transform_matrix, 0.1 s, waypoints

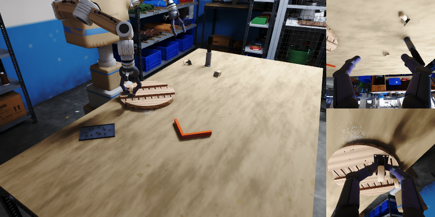R 498 -308 89, -8 13 -99, -88 -47 1, 13, tips 0 -14 145, 0 16 146. L 433 273 262, 42 0 -91, -1 100 0, 99, tips 0 58 146, 0 -58 146. Base. Camera 1209 -1076 606, -48 71 -51, 83 56 0
right matrix: 0.459 -0.884 -0.082 0.498 -0.874 -0.466 0.135 -0.308 -0.158 0.010 -0.987 0.089; gripper: 0.013; thumb: 0.000 -0.014 0.145; index: 0.000 0.016 0.146
left matrix: -0.907 -0.006 0.421 0.433 -0.005 1.000 0.004 0.273 -0.421 0.001 -0.907 0.262; gripper: 0.099; thumb: 0.000 0.058 0.146; index: 0.000 -0.058 0.146
base: 0.000 0.000 0.000

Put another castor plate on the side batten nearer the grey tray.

right matrix: 0.460 -0.884 -0.081 0.498 -0.874 -0.467 0.135 -0.308 -0.157 0.009 -0.988 0.090; gripper: 0.000; thumb: 0.000 0.006 0.135; index: 0.000 -0.015 0.129
left matrix: -0.907 -0.007 0.420 0.433 -0.005 1.000 0.004 0.273 -0.420 0.002 -0.907 0.262
base: 0.008 -0.079 0.208
